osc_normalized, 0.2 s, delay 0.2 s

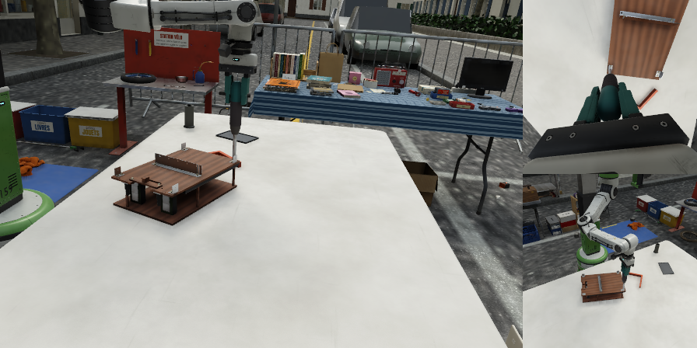R 851 -169 1023, 0 -5 -100, -100 6 0, 32. Base. Camera 1051 -1332 1266, -9 93 -36, 99 13 7

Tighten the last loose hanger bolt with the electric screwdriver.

[0.014, 0.002, 0.000, 0.008, 0.002, 0.565, 1.00, 0.000, 0.000, 0.000]
